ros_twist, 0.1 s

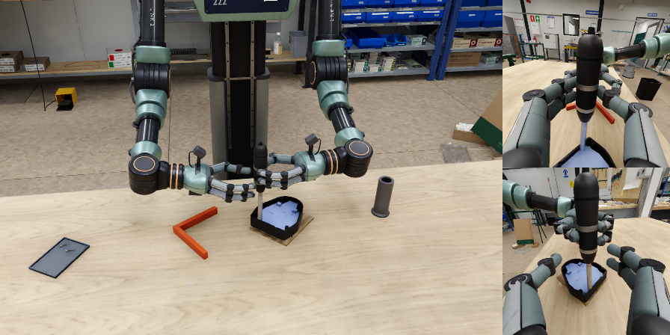R 497 -52 154, 3 99 -14, 100 -3 0, 67, tips 0 -46 146, 12 38 147, -12 39 147. L 502 -18 180, 9 -100 -2, -100 -9 2, 24, tips 0 22 145, 12 -19 146, -12 -20 146. Base. Camera 1354 -165 720, -84 12 -52, 14 99 0

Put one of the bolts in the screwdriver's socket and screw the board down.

right_twist: {linear: {x: 0.007, y: -0.002, z: 0.161}, angular: {x: 0.28, y: -0.03, z: -0.03}}
right_gripper: {position: 0.057}
right_thumb: {thumb_x: 0.000, thumb_y: 0.039, thumb_z: -0.003}
right_index: {index_x: 0.000, index_y: -0.029, index_z: 0.000}
right_middle: {middle_x: 0.000, middle_y: -0.039, middle_z: 0.000}
left_twist: {linear: {x: 0.000, y: 0.000, z: 0.000}, angular: {x: 0.00, y: 0.00, z: 0.00}}
left_gripper: {position: 0.009}
left_thumb: {thumb_x: 0.000, thumb_y: 0.000, thumb_z: 0.000}
left_index: {index_x: 0.000, index_y: 0.000, index_z: 0.000}
left_middle: {middle_x: 0.000, middle_y: 0.000, middle_z: 0.000}
cmd_vel: {linear: {x: 0.000, y: 0.000}, angular: {z: 0.00}}
